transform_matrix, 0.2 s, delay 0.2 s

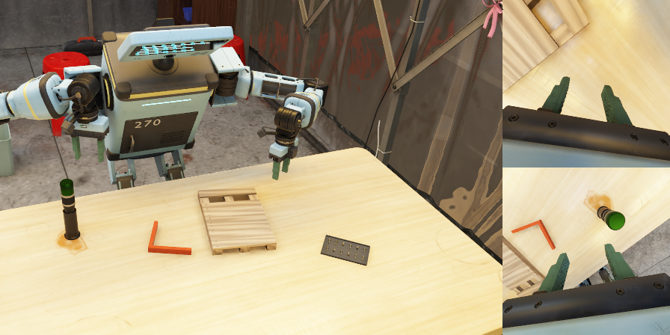R 393 -301 290, 2 0 -100, -51 -86 -1, 58. L 416 330 123, 0 -1 -100, -51 86 -1, 52. Base. Camera 1783 -512 1150, -74 40 -54, 42 90 9
right matrix: 0.860 -0.510 0.024 0.393 -0.510 -0.860 -0.002 -0.301 0.022 -0.010 -1.000 0.290; gripper: 0.058
left matrix: -0.863 -0.505 0.004 0.416 -0.505 0.863 -0.006 0.330 -0.001 -0.008 -1.000 0.123; gripper: 0.052
base: 0.000 0.000 0.000

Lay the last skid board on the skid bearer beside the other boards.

right matrix: 0.606 -0.795 0.017 0.390 -0.795 -0.606 -0.006 -0.388 0.015 -0.009 -1.000 0.249
left matrix: -0.863 -0.505 0.004 0.416 -0.505 0.863 -0.005 0.330 -0.001 -0.007 -1.000 0.123
